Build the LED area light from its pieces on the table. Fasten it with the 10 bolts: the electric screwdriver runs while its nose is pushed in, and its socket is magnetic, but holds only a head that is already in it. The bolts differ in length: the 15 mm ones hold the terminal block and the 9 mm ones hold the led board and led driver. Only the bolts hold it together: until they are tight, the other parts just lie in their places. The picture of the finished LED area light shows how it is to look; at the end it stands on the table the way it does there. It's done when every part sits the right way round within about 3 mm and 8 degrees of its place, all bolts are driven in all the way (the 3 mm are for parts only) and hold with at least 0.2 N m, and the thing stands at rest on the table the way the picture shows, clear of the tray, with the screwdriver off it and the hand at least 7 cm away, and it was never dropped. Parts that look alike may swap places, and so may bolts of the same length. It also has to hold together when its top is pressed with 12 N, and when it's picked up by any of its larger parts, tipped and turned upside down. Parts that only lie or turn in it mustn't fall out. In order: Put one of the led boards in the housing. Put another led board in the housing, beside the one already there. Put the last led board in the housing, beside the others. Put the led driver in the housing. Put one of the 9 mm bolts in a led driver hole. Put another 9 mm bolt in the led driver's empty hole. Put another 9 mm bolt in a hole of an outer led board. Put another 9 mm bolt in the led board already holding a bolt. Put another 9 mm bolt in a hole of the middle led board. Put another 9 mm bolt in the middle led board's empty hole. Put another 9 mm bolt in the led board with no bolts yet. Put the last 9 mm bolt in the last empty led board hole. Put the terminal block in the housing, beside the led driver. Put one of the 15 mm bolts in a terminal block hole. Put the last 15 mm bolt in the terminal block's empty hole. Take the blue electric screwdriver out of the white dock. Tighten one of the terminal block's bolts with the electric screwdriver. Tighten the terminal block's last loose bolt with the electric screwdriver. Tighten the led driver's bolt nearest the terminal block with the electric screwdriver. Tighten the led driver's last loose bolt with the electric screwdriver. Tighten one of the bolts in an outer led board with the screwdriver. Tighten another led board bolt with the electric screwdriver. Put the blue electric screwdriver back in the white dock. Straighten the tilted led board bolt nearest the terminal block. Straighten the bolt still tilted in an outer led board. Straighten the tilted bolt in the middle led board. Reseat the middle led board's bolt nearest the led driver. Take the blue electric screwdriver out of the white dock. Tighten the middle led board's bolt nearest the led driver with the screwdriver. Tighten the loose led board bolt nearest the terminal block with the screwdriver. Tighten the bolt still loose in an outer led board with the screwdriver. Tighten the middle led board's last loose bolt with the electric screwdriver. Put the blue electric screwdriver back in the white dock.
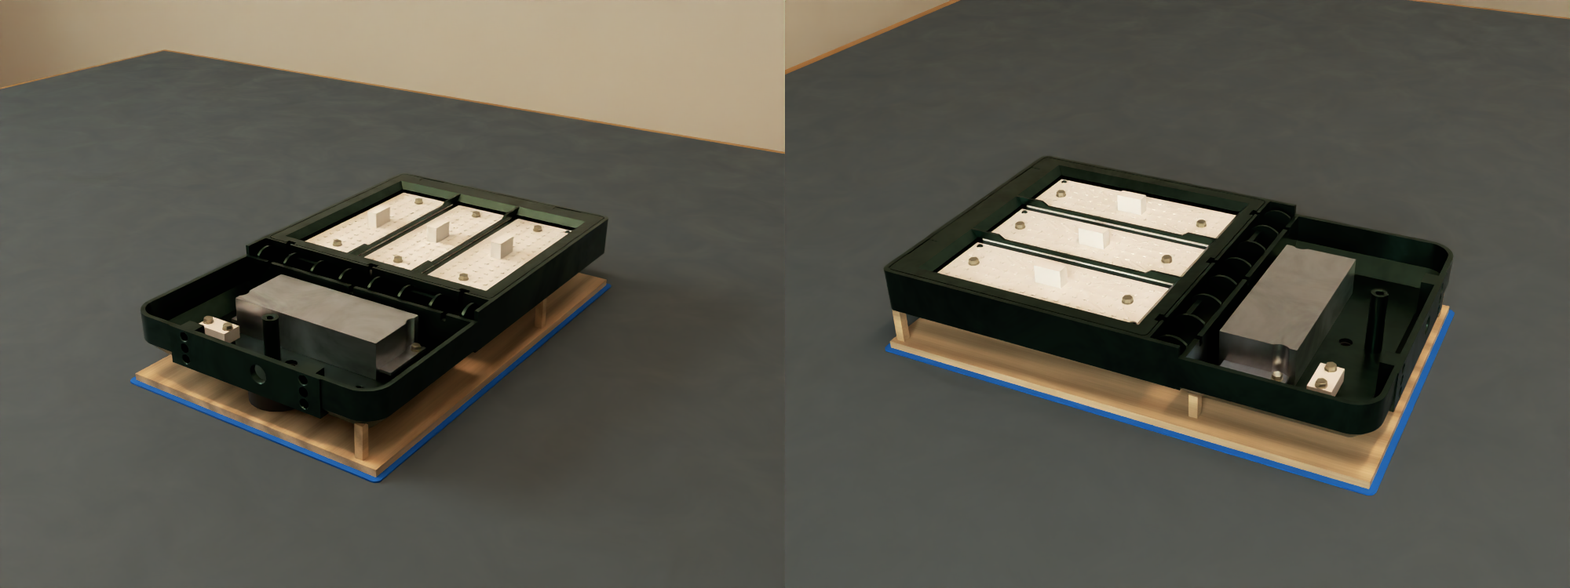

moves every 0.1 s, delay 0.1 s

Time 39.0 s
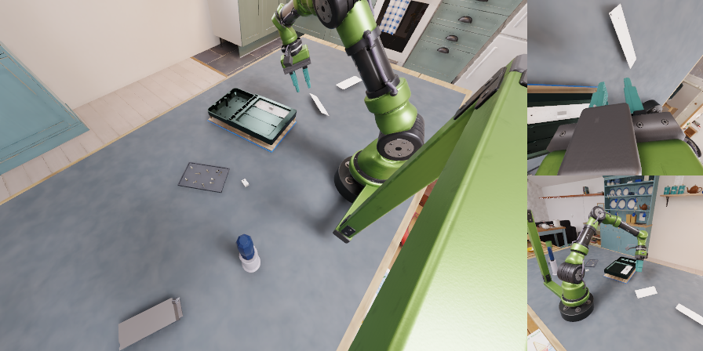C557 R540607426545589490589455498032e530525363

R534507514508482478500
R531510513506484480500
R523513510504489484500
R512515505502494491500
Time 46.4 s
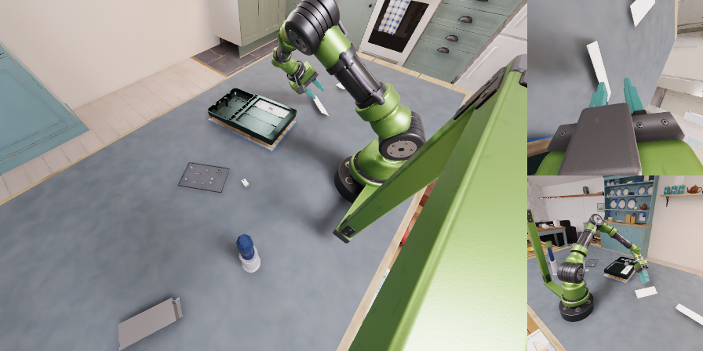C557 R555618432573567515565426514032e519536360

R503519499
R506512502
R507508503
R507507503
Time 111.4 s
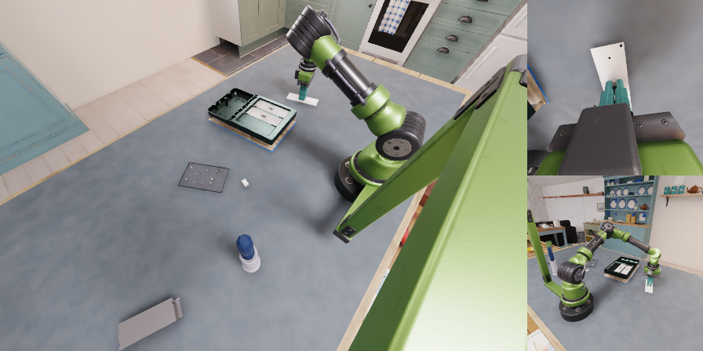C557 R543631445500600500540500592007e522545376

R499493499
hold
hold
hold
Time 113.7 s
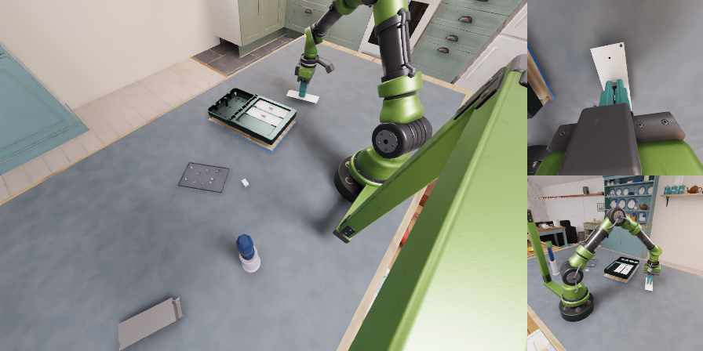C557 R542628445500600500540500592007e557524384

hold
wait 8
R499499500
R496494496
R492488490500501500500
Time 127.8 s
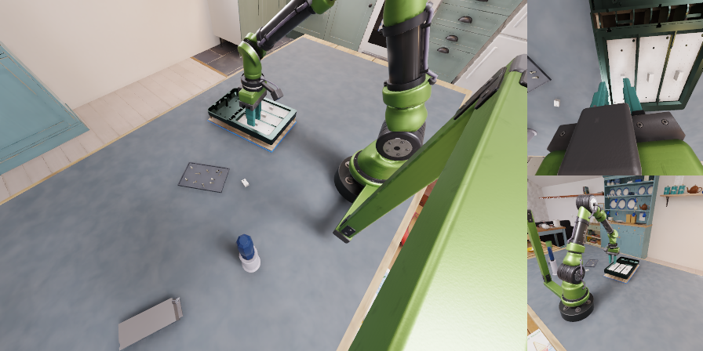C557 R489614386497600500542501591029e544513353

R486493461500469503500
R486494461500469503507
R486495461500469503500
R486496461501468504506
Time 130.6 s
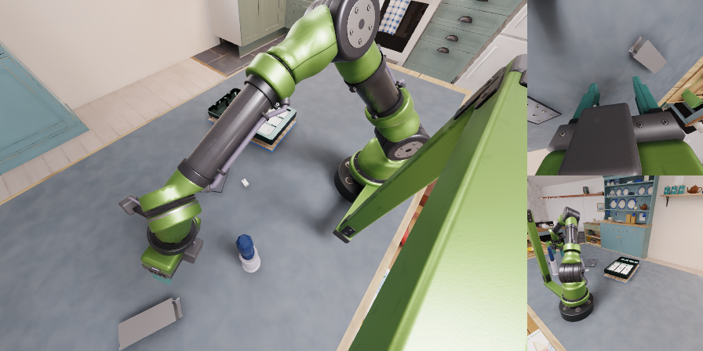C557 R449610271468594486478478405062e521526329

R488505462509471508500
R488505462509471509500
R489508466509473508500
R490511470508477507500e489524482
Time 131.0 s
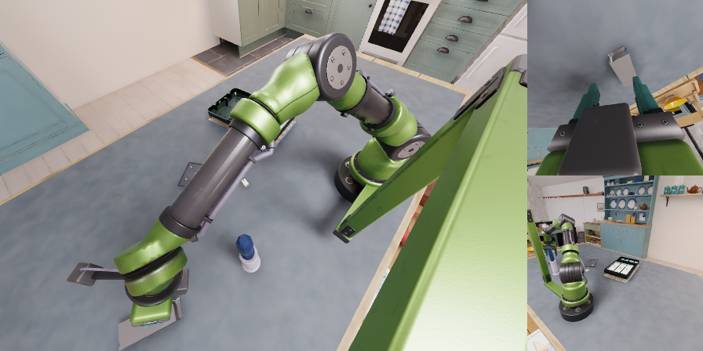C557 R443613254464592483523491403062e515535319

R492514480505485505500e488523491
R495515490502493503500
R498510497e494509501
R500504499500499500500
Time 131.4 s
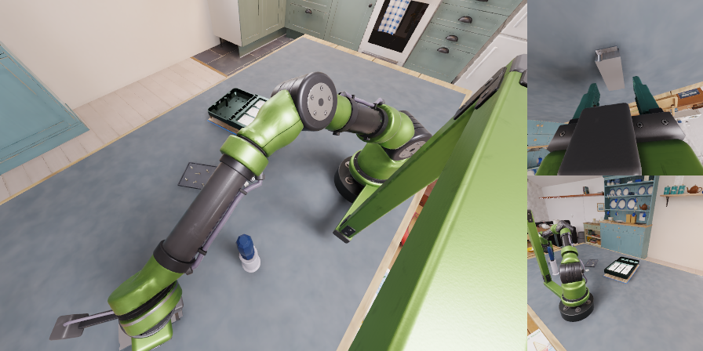C557 R441619247462591483541500409062e510545314

hold
hold
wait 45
R499499500
R497492501
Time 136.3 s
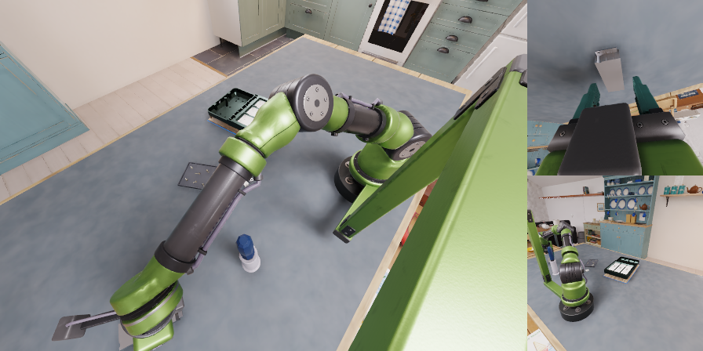C557 R441619247462591482541500409062e510545315

R495487502500501500500
R496496502
R498511502
R499512501
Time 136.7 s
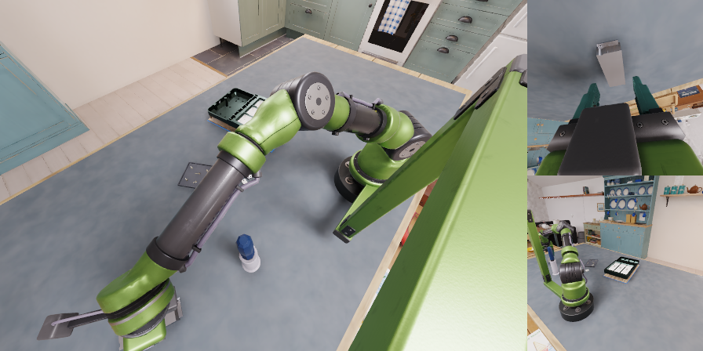C557 R439616248462591483541500409062e510545315

hold
hold
hold
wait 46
R500496500
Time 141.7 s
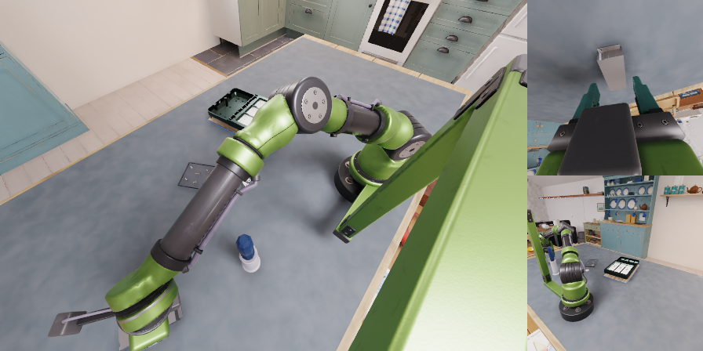C557 R439619248462591483541500409062e510546315

R500488500
hold
R500503500
R500511500
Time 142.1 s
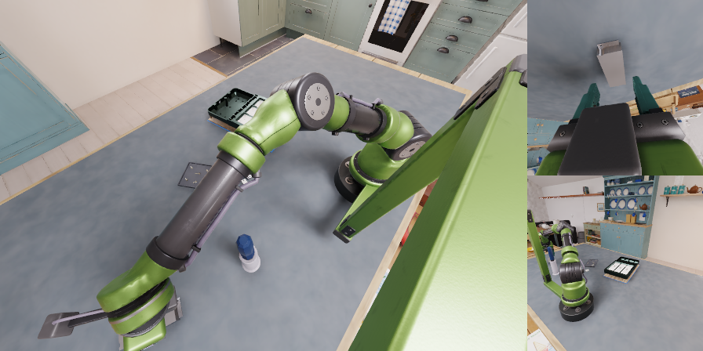C557 R439616248462591483541500409062e510545315

R500508500
hold
hold
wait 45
R500497500
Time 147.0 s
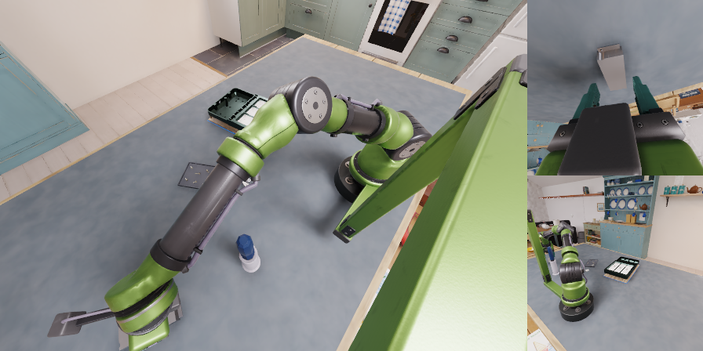C557 R439619248462591483541500409062e510546315

R499489500
R499489501
R500502501
R501512501
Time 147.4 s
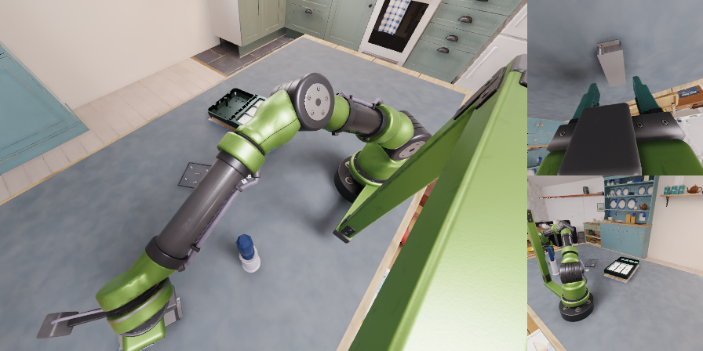C557 R439616248462591483541500409062e510545315

R501509500
R501503500500500501500
hold
R500500500
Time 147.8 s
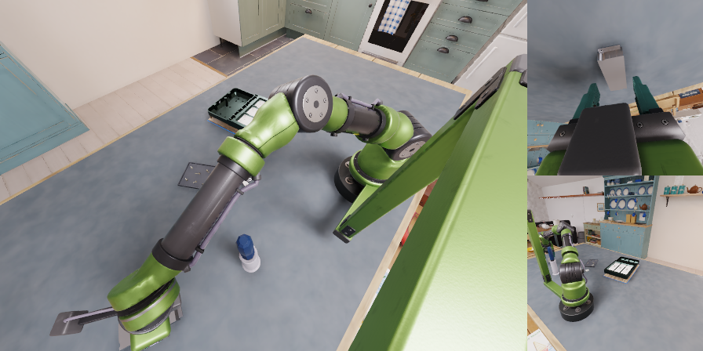C557 R439619248461591483541500409062e510545315

hold
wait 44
R500499500
R499493500
R499487500
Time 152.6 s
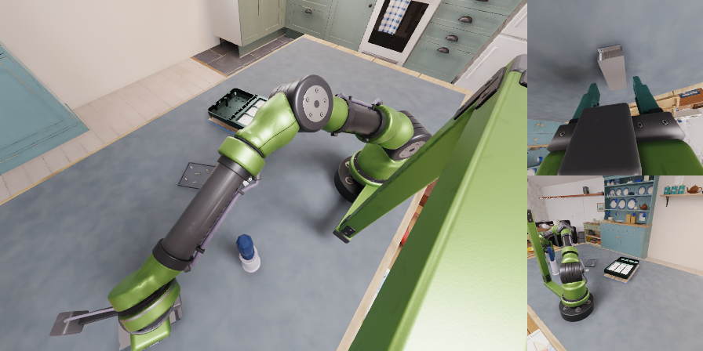C557 R439618248461591483541500409062e510545315

R499494500
R499508500
R499512500
hold
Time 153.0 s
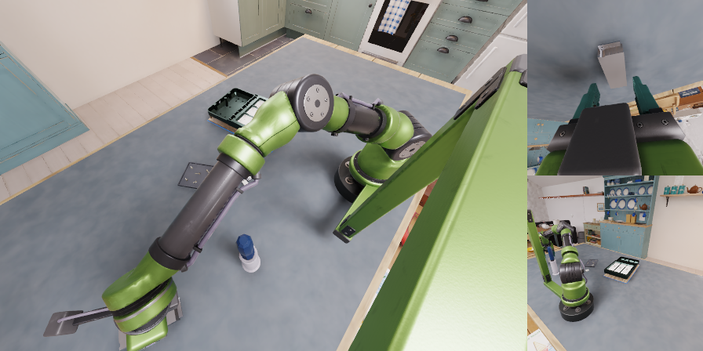C557 R438618248461591483541500409062e510545315

R500501500
hold
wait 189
R496504498
R492510496
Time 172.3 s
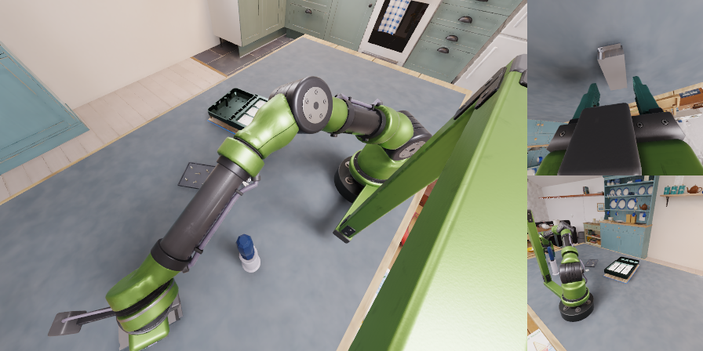C557 R438619248461590483540500409062e510546315

R490514495
R489515495e493521494
R492514496
R495513498
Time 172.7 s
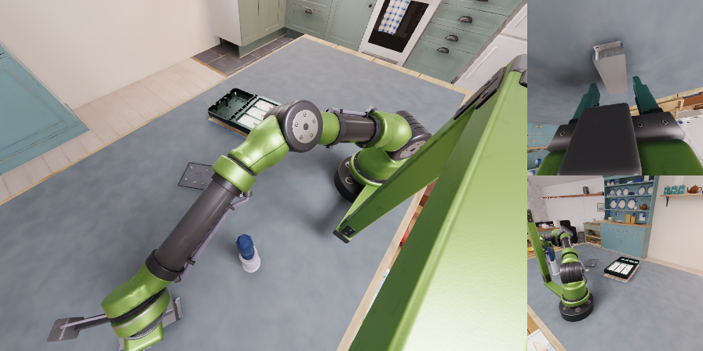C557 R434625246461591483540500409062e508553312

R498511498
R500511500e497508502
R500509500
R500509501
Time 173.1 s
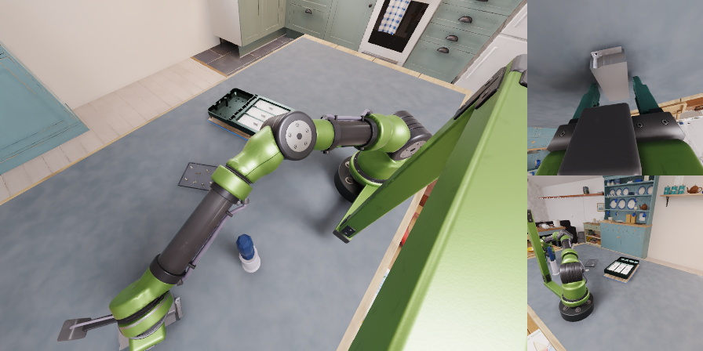C557 R433630246461591483540500409062e506557311

R500506500
hold
R500500500
R500500500500500500460
R500500500500500500460
R500500500500500500460
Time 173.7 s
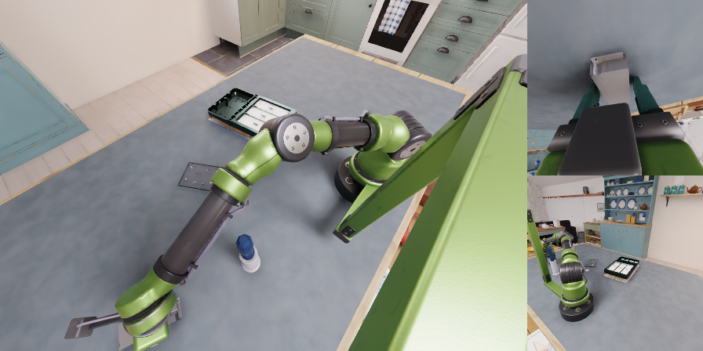C557 R433632246461591483540500409062e506558311

hold
R500500500500500500460
R500500500500500500490
R500500500500500500490
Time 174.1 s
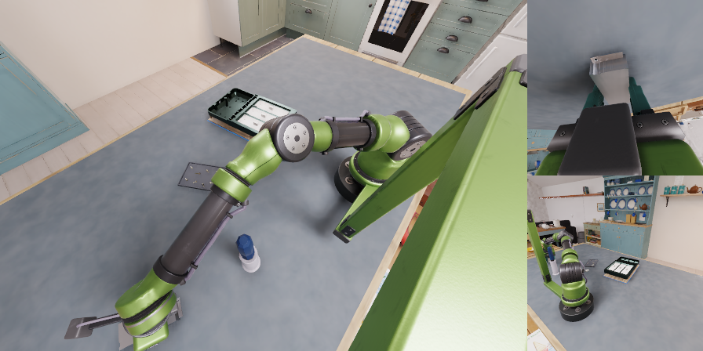C557 R433632246461591483541500409046e506558311

R500500500500500500490
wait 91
R500494501
R500486503500501499500
R500480512499505498500
R502482527499512496500
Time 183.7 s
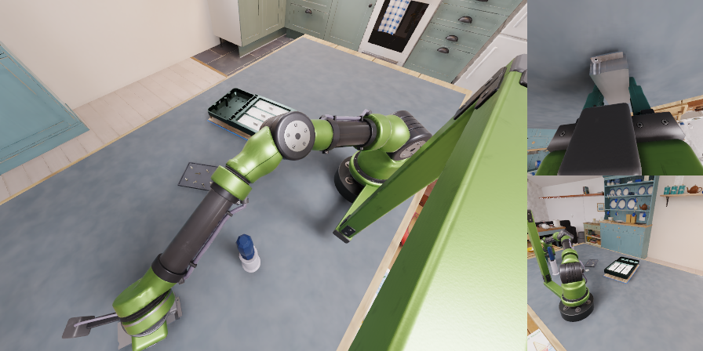C557 R433629246462591483540500408046e506557312

R503486541499517494500
R502490549499520493500
R502492552499522494500
R503492551499523494500
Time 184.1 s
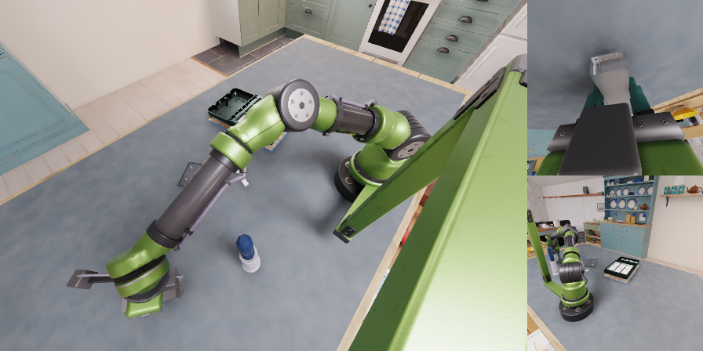C557 R435624262466593490518496402046e507549321

R504492550500523494500
R504492551501523495500
R503492551501523496500
R503493550501523496500
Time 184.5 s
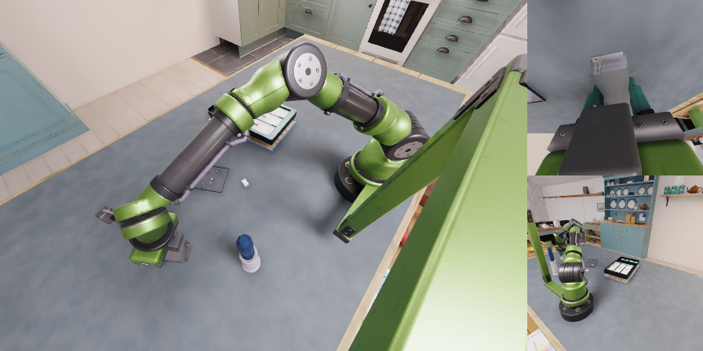C557 R436621284472596500484495401046e510541330

R504495549501523496500e505492519
R504496549501523497500
R504498550502523498500
R504499551503523498500
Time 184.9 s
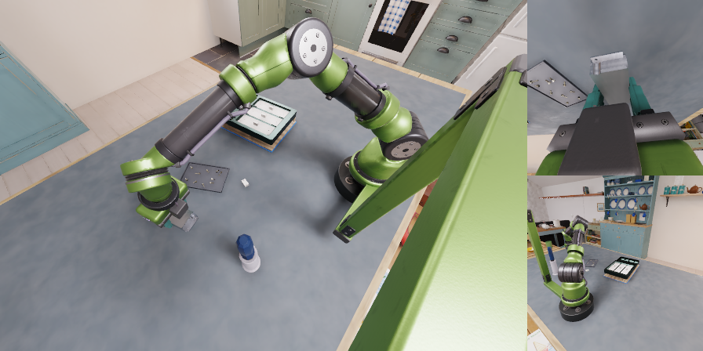C557 R438619305479597510451498413046e513537338

R503501550503523499500
R502500550503523500500
R502501549504523500500
R502503548504523500500
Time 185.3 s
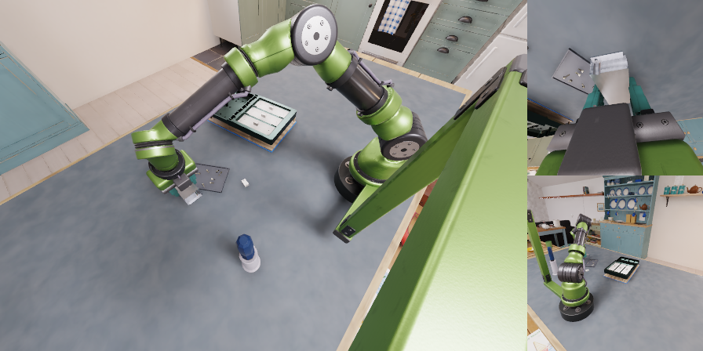C557 R440619327485597520424502435046e515534344

R503505549504523501500
R503504550505523502500
R504503550505522502500
R504502551505522502500
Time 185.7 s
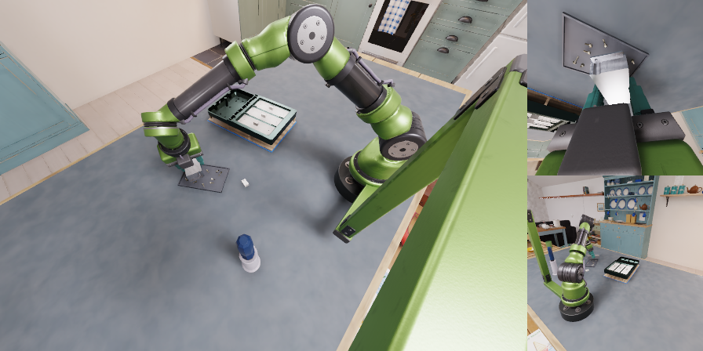C557 R442621348493595530407504464046e515535347

R504503550506522503500
R504505549507522503500
R503509541506518503500
R501512531504513503500
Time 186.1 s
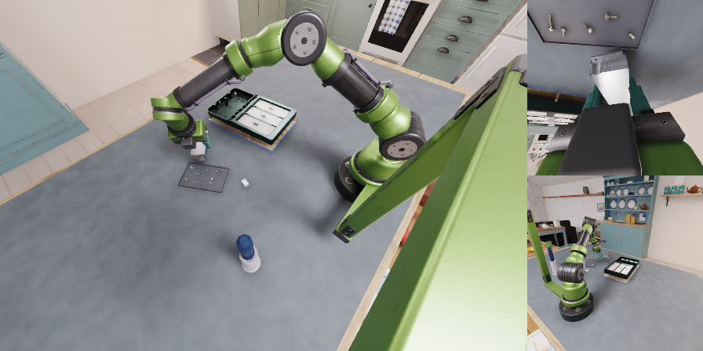C557 R444623372502592540400502501046e513540352

R500514518503508502500e495512508
R500514508
R501512501
R501508499500499500514
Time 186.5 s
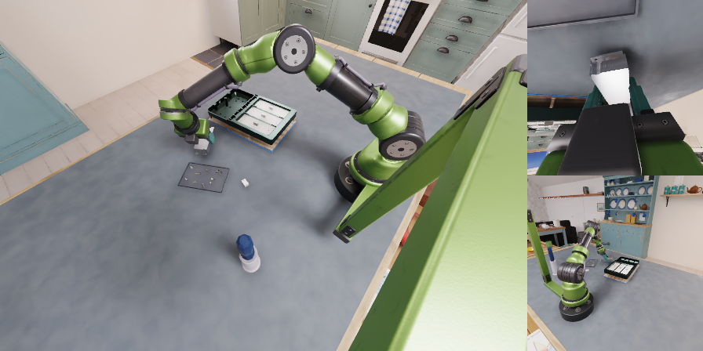C557 R444630379504590542401499511046e512544355

R500505500500500500513
R499502500500500500500
hold
hold
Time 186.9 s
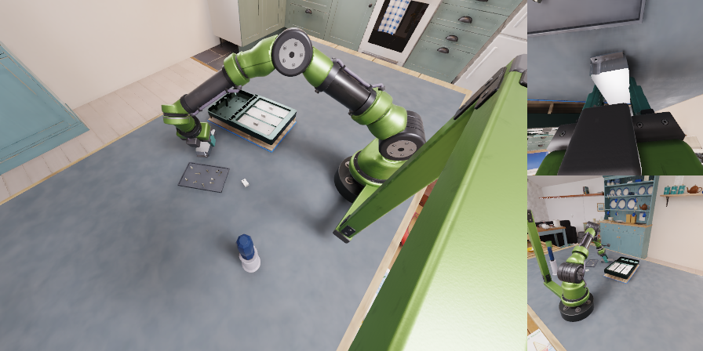C557 R444632379504591542401500511046e511544355

hold
hold
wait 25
R500499500498500500500
R501498500494500501500
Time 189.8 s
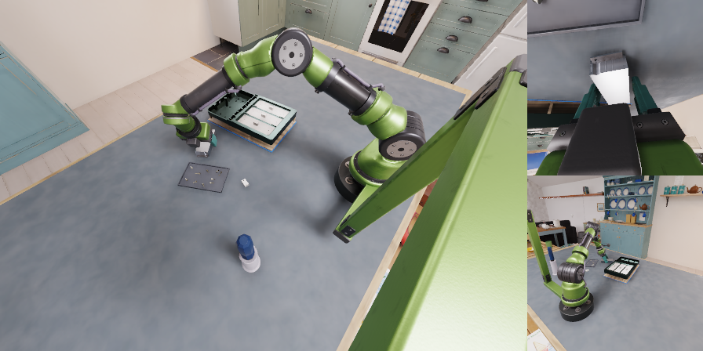C557 R444632379504590542401499511059e511544355

R501496500489500501505
R500494499483500501500
R499493499479500502503
R500494500478500502500
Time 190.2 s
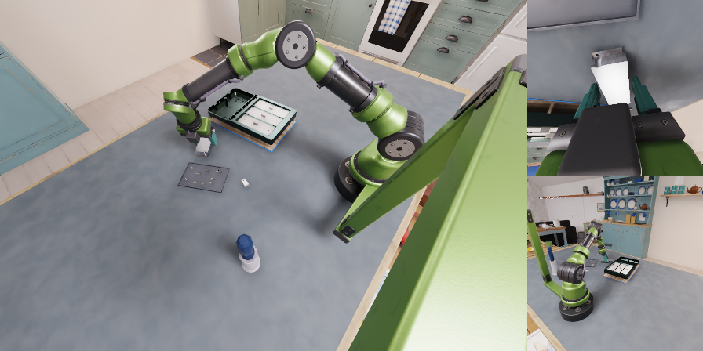C557 R444630378503596528401500511061e514543360

R500496500481500501500
R500501499488500501500
R501505499494500501460
R501504500498500500460
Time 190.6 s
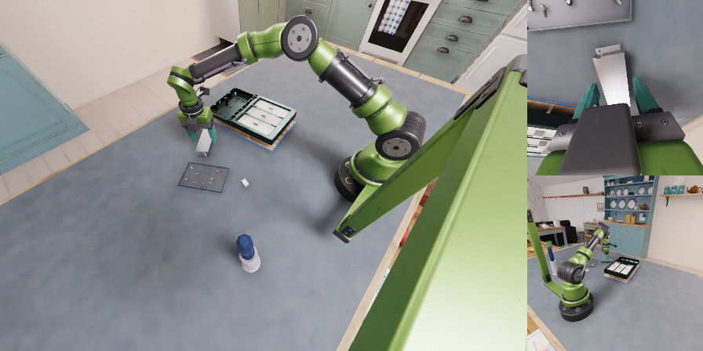C557 R444628378500600502401500511062e517546370

R500501501499500500460
R500500501500500500490
R500500501500500500490
R500500501500500500490
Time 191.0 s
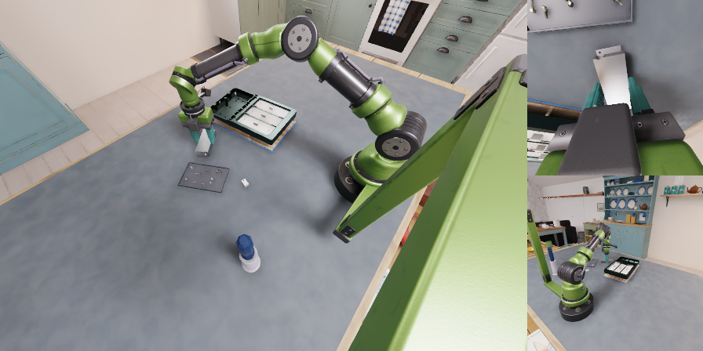C557 R444629378500600500401500511046e518546370

hold
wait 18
R501495501
R501487501
R502476504500502499500
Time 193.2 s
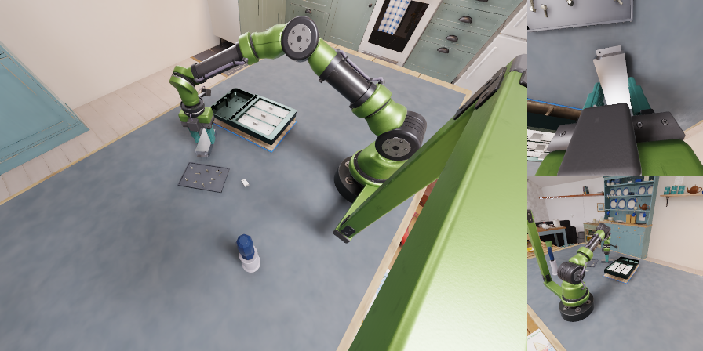C557 R445629379500600500401500511046e518546371

R505467511499504498500
R509464520499507498500
R512463526499509498500
R516465531499510497500
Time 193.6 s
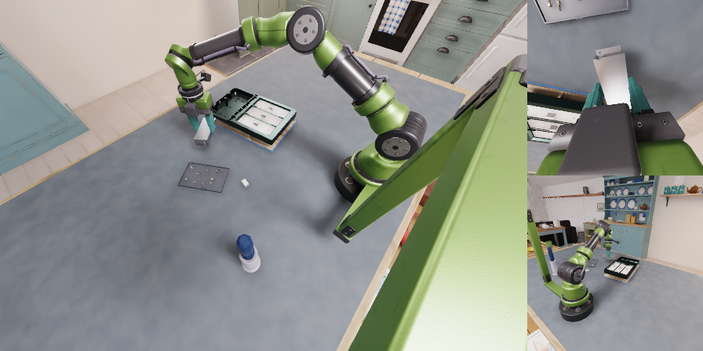C557 R448615385502600498402502518046e522540371

R520469536498511496500
R523478539498512495500
R523489540499513495500
R523501541499514495500
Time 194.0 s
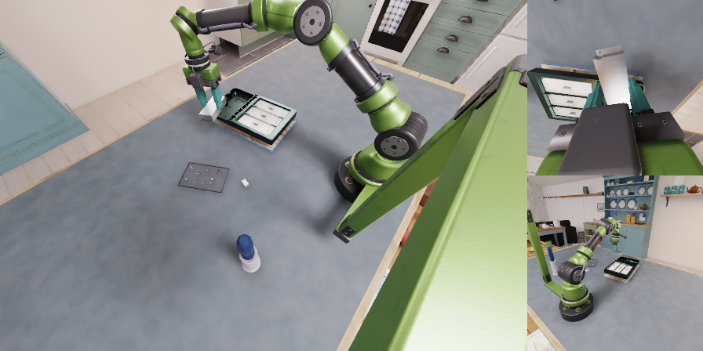C557 R455604398507600495406508532046e524540374

R522510543499514495500
R520516540499512495500
R517518532500510496500
R512520522500507497500
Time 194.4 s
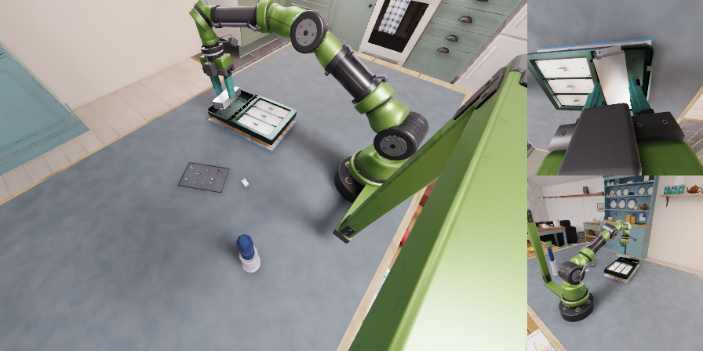C557 R465607416513599491415515550046e524547380

R507522512
R503522504
R501518500
R501512500
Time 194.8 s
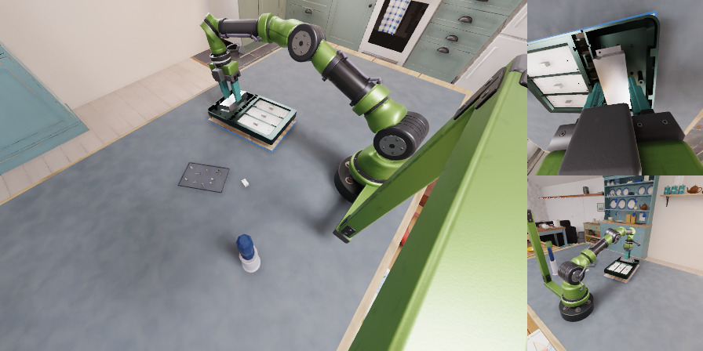C557 R469617422515598490418518555046e524553384

hold
hold
hold
R500499500
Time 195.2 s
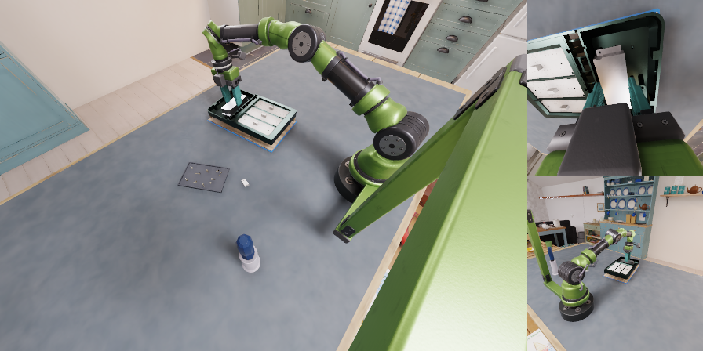C557 R469620422515598490418517555046e525553384

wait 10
R501500499
R502502498
R501503499
R500504499
R501503500
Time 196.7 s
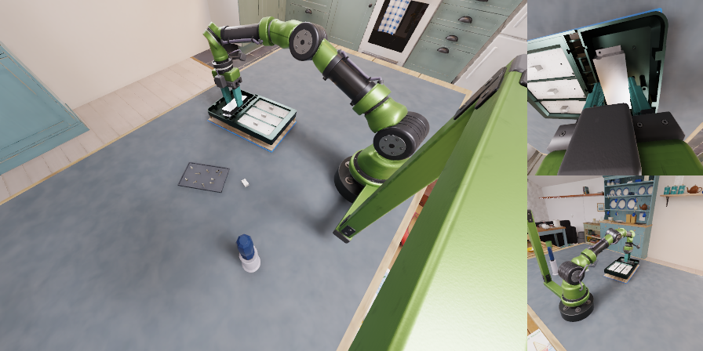C557 R469621421515598491418517555046e525552384

R502502501
hold
hold
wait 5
R500500501
